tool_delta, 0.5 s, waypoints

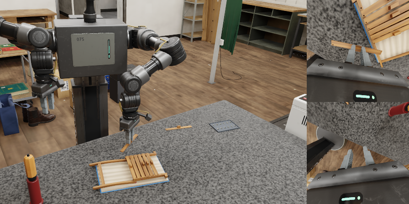R -400 557 1024, -1 100 0, -28 0 -96, 32. L -73 744 1100, 0 100 0, -39 0 -92, 17. Base. Camera 829, 2 44 90, 100 -5 0

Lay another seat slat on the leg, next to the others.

R500500500 L618532479500500426483 B500500500
